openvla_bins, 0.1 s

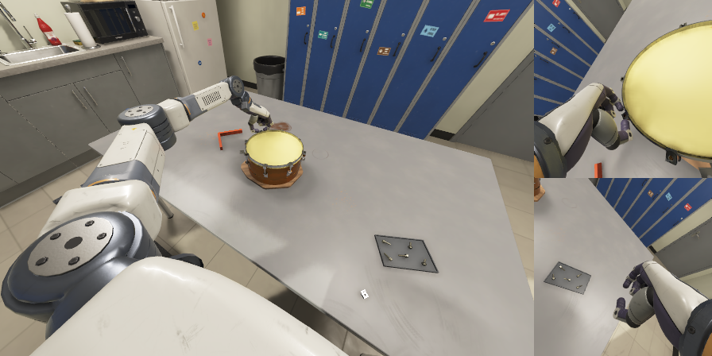R 511 128 281, 2 67 74, 30 -71 64, 11, tips 17 29 107, 17 66 108, 7 43 74, -10 40 66, -21 39 60. L -26 -205 792, 0 67 74, -92 28 -26, 10, tips 18 -29 107, 18 -63 108, 7 -44 69, -10 -41 61, -22 -40 55. Base. Head 32 48. Camera 557, 0 -67 -74

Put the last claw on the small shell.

128 128 128 128 128 128 29 128 128 128 128 128 128 128 128 128 128 128 128 128 128 128 128 128 128 128 128 128 30 128 128 128 128 129 128 128 128 129 128 128 129 128 128 128 128 128 128 128 128
